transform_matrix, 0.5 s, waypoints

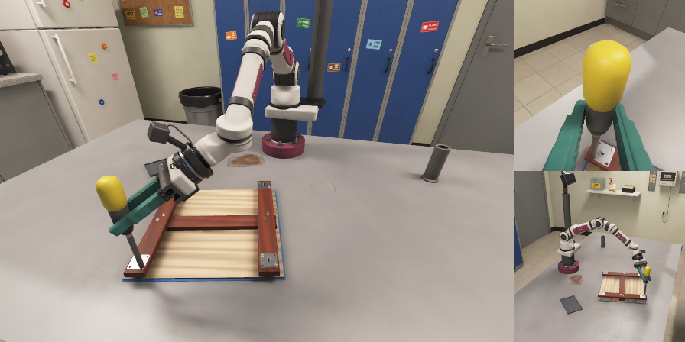R 649 -154 158, 56 -67 -49, -77 -64 0, 29. Camera 867 158 434, -81 -26 -52, -29 96 -2
matrix: 0.314 -0.766 0.561 0.649 -0.376 -0.643 -0.668 -0.154 0.872 -0.001 -0.490 0.158; gripper: 0.029

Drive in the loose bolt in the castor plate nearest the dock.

matrix: 0.315 -0.767 0.560 0.650 -0.381 -0.642 -0.665 -0.156 0.870 -0.004 -0.494 0.164; gripper: 0.000
